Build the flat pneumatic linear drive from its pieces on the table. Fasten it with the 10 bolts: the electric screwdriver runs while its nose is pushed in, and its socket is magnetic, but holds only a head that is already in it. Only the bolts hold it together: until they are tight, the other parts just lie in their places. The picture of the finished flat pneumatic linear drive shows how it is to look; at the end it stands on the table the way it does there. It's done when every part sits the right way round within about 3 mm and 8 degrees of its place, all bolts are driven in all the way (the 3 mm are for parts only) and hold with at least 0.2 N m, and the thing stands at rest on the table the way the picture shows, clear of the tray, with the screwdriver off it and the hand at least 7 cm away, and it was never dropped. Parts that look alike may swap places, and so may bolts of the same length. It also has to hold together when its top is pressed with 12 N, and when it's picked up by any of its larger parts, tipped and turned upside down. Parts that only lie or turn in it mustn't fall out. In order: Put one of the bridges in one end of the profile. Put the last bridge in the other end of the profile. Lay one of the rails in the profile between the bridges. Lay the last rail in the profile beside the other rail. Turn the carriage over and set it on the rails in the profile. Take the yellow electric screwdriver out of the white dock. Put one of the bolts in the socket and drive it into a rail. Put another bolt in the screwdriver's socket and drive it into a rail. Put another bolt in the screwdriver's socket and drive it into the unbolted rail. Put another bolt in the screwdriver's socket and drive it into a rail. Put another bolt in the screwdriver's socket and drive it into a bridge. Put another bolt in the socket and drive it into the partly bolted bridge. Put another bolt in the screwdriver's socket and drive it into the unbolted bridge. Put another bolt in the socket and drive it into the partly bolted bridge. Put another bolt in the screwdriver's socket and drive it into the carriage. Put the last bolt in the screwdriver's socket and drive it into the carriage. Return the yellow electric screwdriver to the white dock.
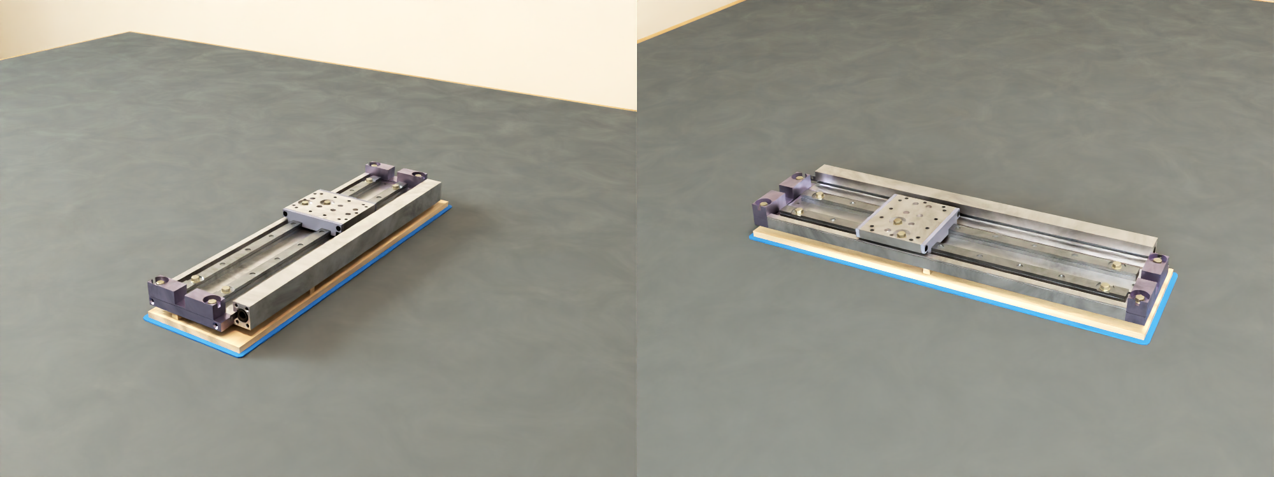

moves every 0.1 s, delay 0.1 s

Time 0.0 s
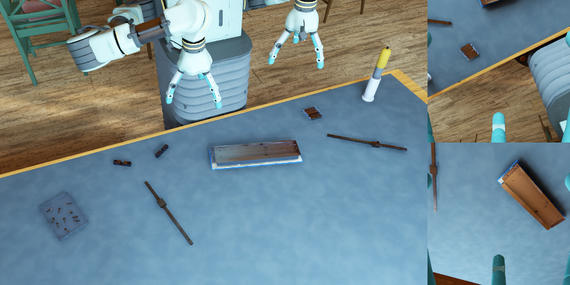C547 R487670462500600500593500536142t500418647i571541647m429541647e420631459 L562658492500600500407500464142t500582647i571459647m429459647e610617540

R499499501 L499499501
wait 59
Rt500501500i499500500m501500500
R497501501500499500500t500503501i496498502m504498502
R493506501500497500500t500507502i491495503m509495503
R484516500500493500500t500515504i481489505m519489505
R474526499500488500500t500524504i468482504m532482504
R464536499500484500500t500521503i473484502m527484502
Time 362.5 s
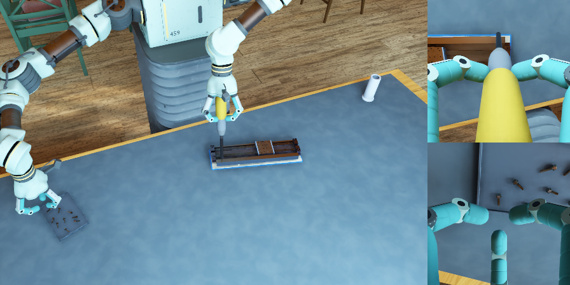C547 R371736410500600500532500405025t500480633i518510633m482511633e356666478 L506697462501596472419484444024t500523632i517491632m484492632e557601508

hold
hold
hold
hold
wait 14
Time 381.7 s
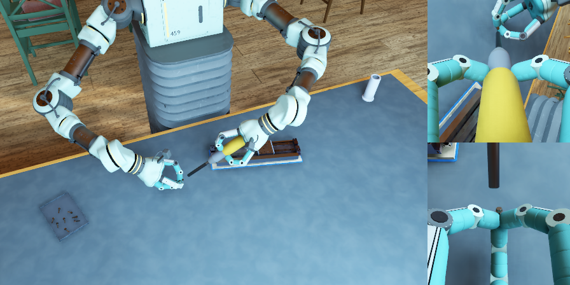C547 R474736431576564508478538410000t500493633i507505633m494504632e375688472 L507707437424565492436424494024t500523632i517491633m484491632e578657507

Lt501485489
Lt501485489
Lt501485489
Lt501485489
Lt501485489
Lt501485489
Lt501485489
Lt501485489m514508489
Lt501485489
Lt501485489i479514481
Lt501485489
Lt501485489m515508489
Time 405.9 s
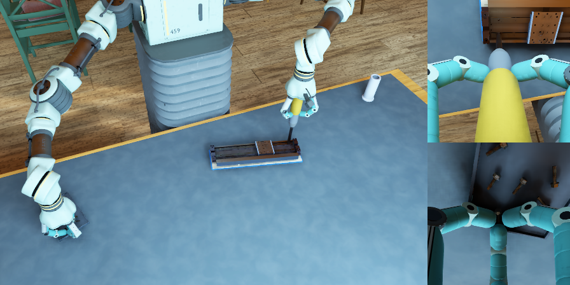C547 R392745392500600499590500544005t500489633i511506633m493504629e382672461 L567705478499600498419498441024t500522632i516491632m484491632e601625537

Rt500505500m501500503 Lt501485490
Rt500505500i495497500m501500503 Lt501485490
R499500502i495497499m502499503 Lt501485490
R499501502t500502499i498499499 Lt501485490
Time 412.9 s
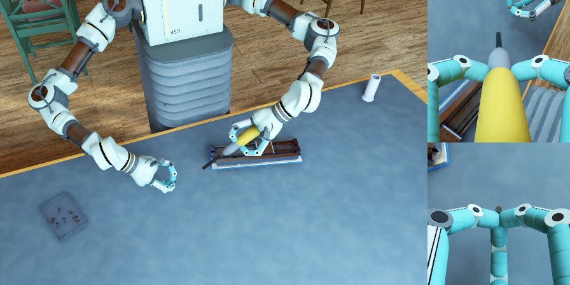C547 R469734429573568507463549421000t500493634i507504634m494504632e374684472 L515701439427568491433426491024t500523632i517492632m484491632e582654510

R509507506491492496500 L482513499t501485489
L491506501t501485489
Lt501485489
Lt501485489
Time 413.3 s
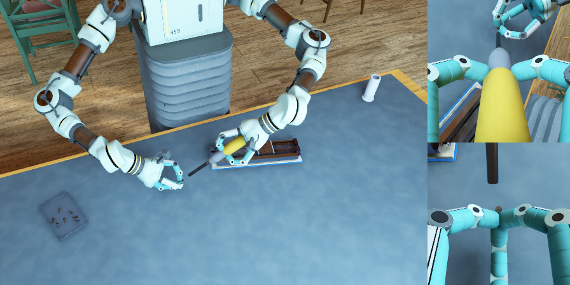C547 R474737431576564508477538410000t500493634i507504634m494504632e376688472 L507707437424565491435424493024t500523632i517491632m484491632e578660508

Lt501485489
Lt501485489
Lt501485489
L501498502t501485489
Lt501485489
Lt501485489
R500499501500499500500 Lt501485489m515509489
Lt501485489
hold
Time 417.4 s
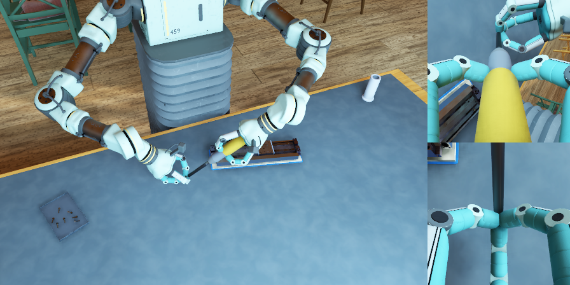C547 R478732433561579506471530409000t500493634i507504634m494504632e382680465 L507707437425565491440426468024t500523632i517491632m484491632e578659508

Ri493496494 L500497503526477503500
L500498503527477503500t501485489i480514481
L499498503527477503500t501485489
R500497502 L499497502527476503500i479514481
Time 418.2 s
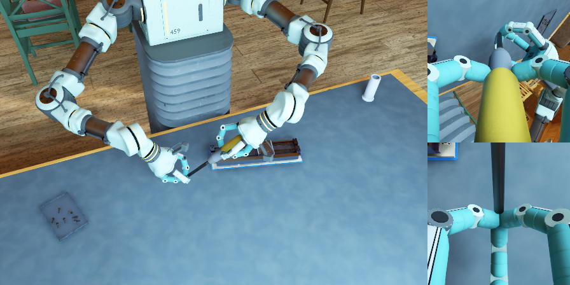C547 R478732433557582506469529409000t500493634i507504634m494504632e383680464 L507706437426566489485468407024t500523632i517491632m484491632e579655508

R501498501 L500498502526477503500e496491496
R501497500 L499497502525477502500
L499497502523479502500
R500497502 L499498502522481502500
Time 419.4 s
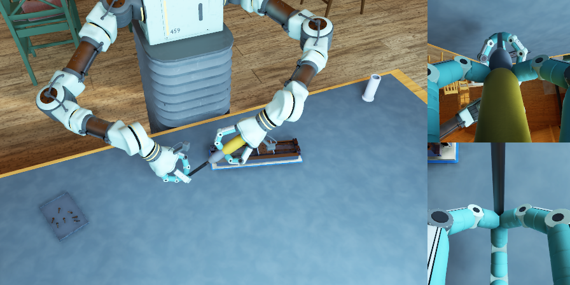C547 R478731433557582506469529409000t500493634i507504634m494504632e383679464 L507706437427567490537527411024t500523632i516491632m483492632e578649506

R500498501
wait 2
R499499501
R498499501i494496495m503498498
R498500501t500504497i495496496m502498498
R496501501t500503498m501499499 Lt501484489
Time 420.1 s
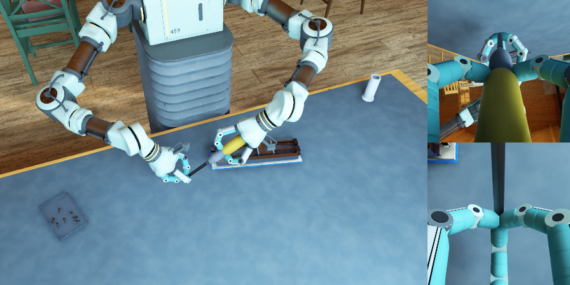C547 R478732433557582506469529409000t500493634i507504634m494504632e383679464 L506706437427567490537526411024t500523632i516491632m483492632e578650506

R495503501i496497497 Lt501484489
R492505500
R490507500m501499500
R489508499t500503498i496498497 Lt501484489
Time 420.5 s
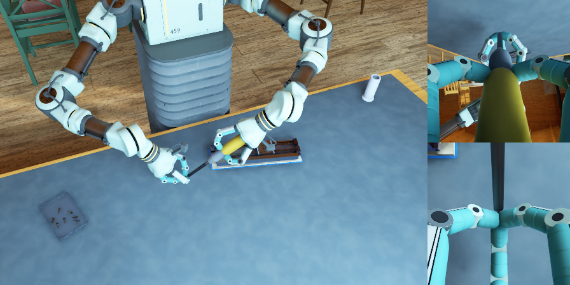C547 R477733433557582506470529409000t500493634i507504634m493504632e382680465 L506706437427567490536527411024t500523632i516491632m483492632e578650506

R490509500 Lt501484489i481513482
R493507501m500499500 Lt501484489
Lt501484489
hold
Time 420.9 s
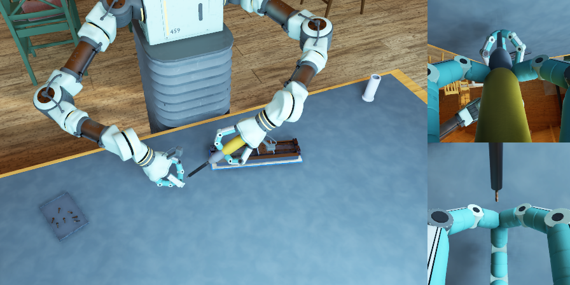C547 R473737432557582506469529409000t500493634i507504634m493504632e380681466 L506706437427568490537527411024t500523632i517491632m484492632e578649506

hold
hold
hold
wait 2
Li480514482
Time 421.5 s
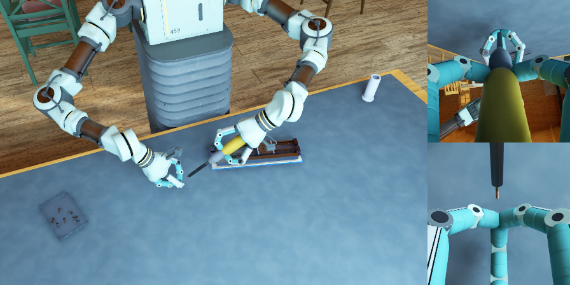C547 R473737432557582506469529409000t500493634i507504634m493504632e380681466 L506706437427568490537526411024t500523632i517491632m484492632e578649506

hold
Lt501484489
Lt501484489
Lt501484489
Lt501484489
Lt501484489
Lt501484489
Lt501484489
Lt501484489
Lt501484489
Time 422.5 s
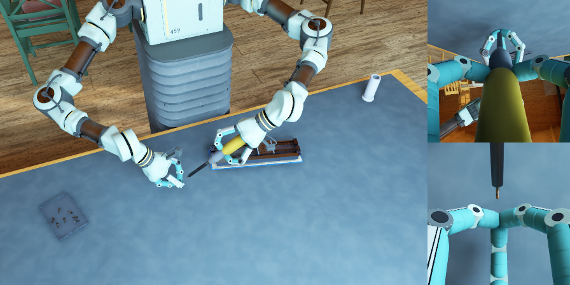C547 R473737432557582506469529409000t500493634i507504634m493504632e380681466 L506706437427568490537527411024t500523632i517491632m484492632e578649506

Lt501484489
Lt501484489
Lt501484489
Lt501484489
Lt501484489
Lt501484489
R500498501t500504497i495497496m502498498 L501497502t501484489
R496495499500501500500t500509493i488494490m509495493 L504494503t501484489
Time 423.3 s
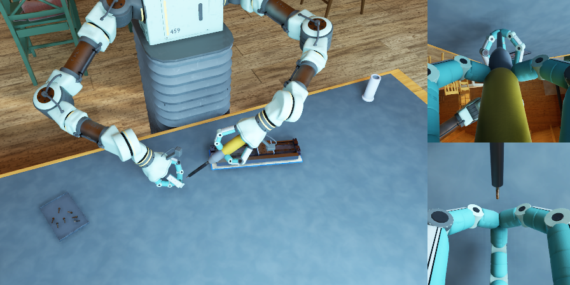C547 R473737432557582506469529409000t500493634i507504634m493504632e380681466 L506706437427568490537527411024t500523632i517491632m484492632e578649506

R490491497501502500500t500512491i485492487m512493490 L509491504498501499500t501484489
R482486495504508501500t500516487i480489481m516490485 L518487507495504496500t501484489
R475485493509515503500m517489484 L525484511491507492500t501484489
R470488493515525506500i481489482 L533485518486511488500t501484489i481513482
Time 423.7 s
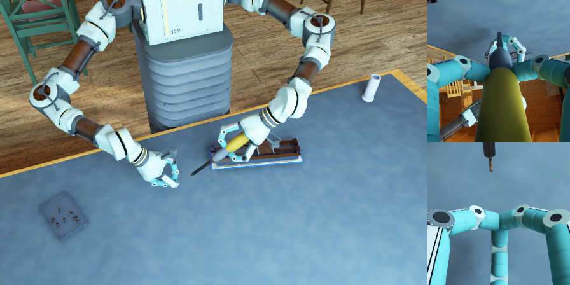C547 R468734430557582506464531412000t500495633i505503633m494505632e378679467 L511704438429569490535522409024t500523632i517491632m484492632e580648508

R468493493521533508500t500515487i480488480m518488482 L537486522482515484500t501484489
R468497494524540509500t500510491i485491486m514491488 L539489524480518482500t501484489
R469498494525543509500t500502497i495497495m505496496 L538489523480519480500t501484489
R469499494524545509500t500495500i504502500m497500501 L537491522481520480500
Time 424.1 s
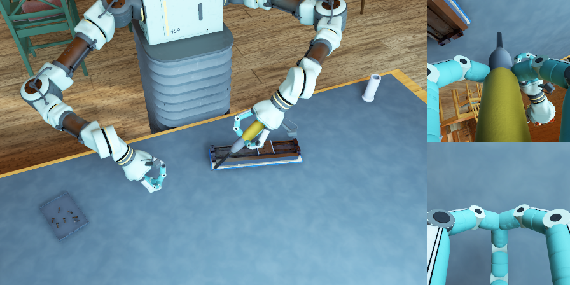C547 R457732427551586505429545445000t500495633i505503633m494505632e372675469 L524700445441579485519495402024t500523632i517491632m484491632e588639515

R470500493523545509500 L536491522483521479500
R469500493523546509500t500495500i504503500m496502501 L536491523484522479500
R469499493522546509500t500496500i503502500 L536490524485523478500
R468499493521547509500 L537490523487523478500i480514482
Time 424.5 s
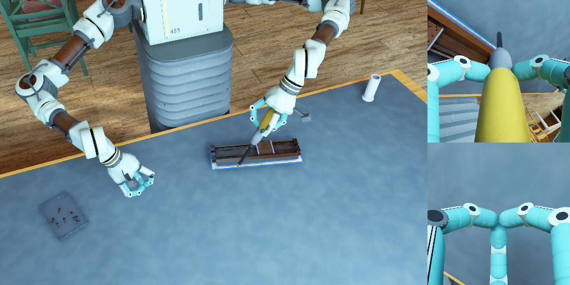C547 R445733425544590504410544507005t500489633i509505632m491505632e368673471 L538697453459589479488472405024t500523632i517491632m484491632e594630525

R468499493520547509500t500498500i502502500m498501500 L537490522488524477500e506475520
R468499493519548509500 L536491522490524477500
R468500492518548509500t500498500i502501500m498501500 L535491524492524477500
R468499492516548508500t500499500 L535492524493524477500
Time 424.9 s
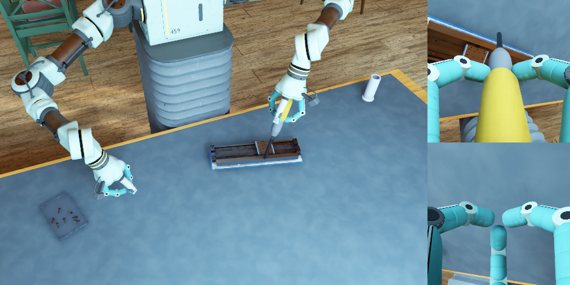C547 R433733421536593503429525566011t500486633i511507632m489506633e365672472 L552695460478594475452468419024t500523632i517491632m484491632e598621534

R468500492515548508500t500498500i502501500m498501500 L534494522494523477500
R467500493514549508500t500499500 L530500519496520480500
R467501493514550508500t500498500i502501500m498501500 L524505516498516484500
R468502493513550508500t500499500m499501500 L515508510499510490500
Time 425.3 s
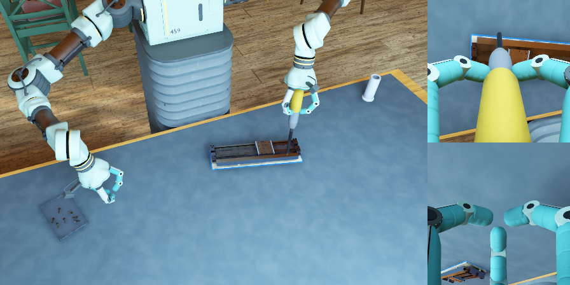C547 R421733418528596502480504598015t500484633i513508632m487507633e363670474 L564694468497596472424479438024t500523632i516491632m484491632e600615542

R469502494512550508500t500499500m499501500 L508509505499505495500i480514481
R469501495511550508500t500499500m499501500 L503505502500502498500
R469500495510550508500t500498500i501501500m498501500
R469499494508550507500
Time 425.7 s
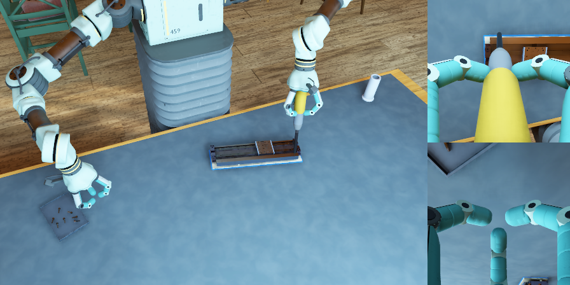C547 R409735416520598501543490590018t500483633i514508632m485508633e361670475 L568698469501596471419484444024t500523632i516491632m484491632e601615543

R468499493507551507500t500498500i502501500
R468499493506551507500m499501500
R469500493506551507500t500499500i502501500m499501500
R469500494504551507500t500499500m499501500
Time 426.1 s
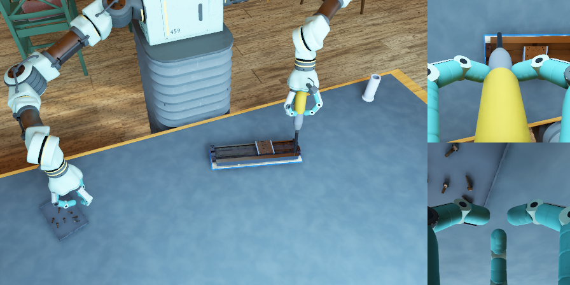C547 R397735413512599500589489545022t500481633i516509633m484509633e360669476 L568698469502596472419485444024t500523632i516491632m484491632e601615543

R470500494503551507500t500499500m498501500
R471499495502548507500t500499500
R474499495502543506500
R480499497501533504500
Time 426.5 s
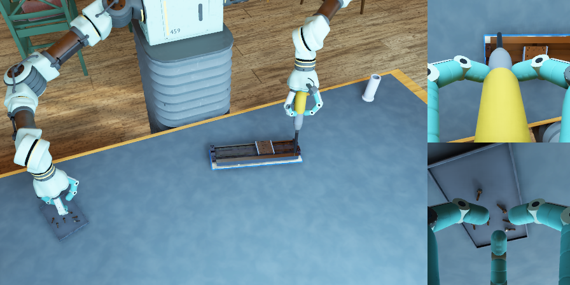C547 R385736410504600500599496484024t500480633i517510633m482510633e359670477 L568698469502596472419485444024t500523632i516491632m484491632e601615543

R487499498500522503500
R494499500500512502500
R498498501 L500498502
hold
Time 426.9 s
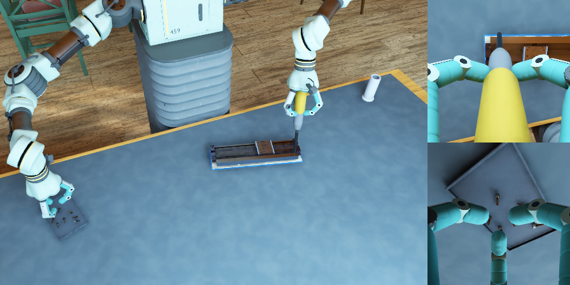C547 R380736409500600500591500458025t500480633i517510633m482511633e359670477 L568698469502596472419485444024t500523632i516491632m484491632e601615543

hold
hold
hold
hold
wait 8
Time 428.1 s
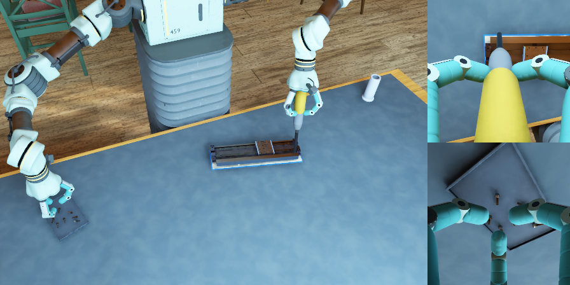C547 R380736409500600500591500458025t500480633i517510633m482511633e360670477 L568698469502596472419485444024t500523632i516491632m484491632e601615543

hold
hold
hold
hold
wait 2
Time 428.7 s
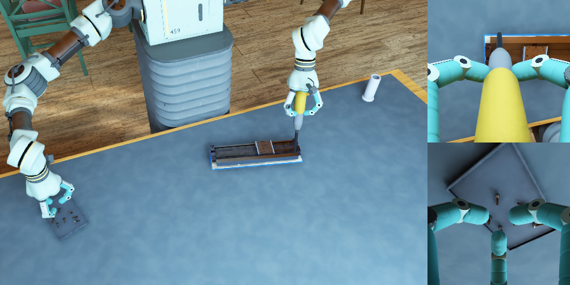C547 R380736409500600500591500458025t500480633i517510633m482511633e360670477 L568698469502596472419485444024t500523632i516491632m484491632e601615543

hold
hold
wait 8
Lm515509488
hold
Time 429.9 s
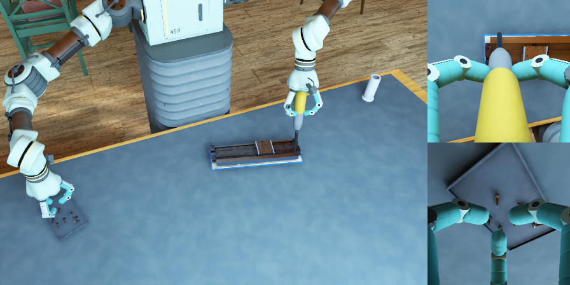C547 R381736409500600500591500458025t500480633i517510633m482511633e360670477 L568698469502596472419485444024t500523632i516491632m484492632e601615543

hold
L500498506e503507502
L499498512m516508488e507512507
L498500522
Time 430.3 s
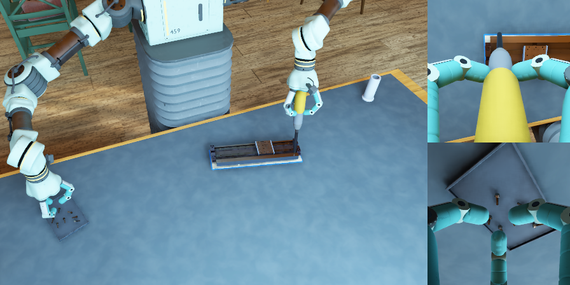C547 R380736409500600500591500458025t500480633i517510633m482511633e360670477 L567698470502596472419485444024t500523632i516491632m483492632e601616543

L499502530
L499506530
L499508521
L499508510500500499500
